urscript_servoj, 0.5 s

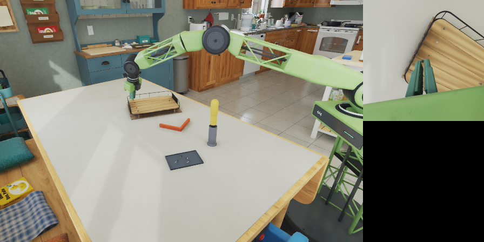R joints 17 70 44 -16 53 21, 1155 -388 93, 16 -30 -94, -51 -84 18, 6. Torso joints 651. Base. Camera 902 886 600, -3 -88 -47, -100 4 -1
servoj([0.2920, 1.2235, 0.7629, -0.2850, 0.9307, 0.3726])
rq_move(240)
set_torso([0.651])
set_base([0.000, 0.000, 0.0000])

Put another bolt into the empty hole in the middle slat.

servoj([0.3360, 1.1854, 0.9159, -0.1911, 0.7092, 0.4860])
rq_move(255)
